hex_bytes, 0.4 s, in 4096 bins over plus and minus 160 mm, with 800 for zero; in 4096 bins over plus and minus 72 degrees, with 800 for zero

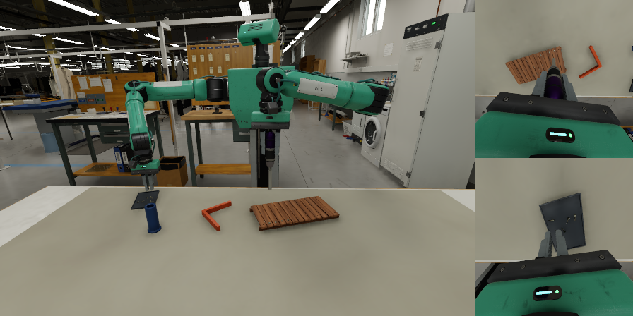R -402 446 911, 0 100 0, -100 0 -8, 10. L 95 223 688, 0 100 0, -97 0 25, 29. Base. Camera 515, -1 33 94, 100 4 0

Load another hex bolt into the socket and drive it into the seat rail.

7F580F878800800800E8B8017FF800800800800FF3800800800
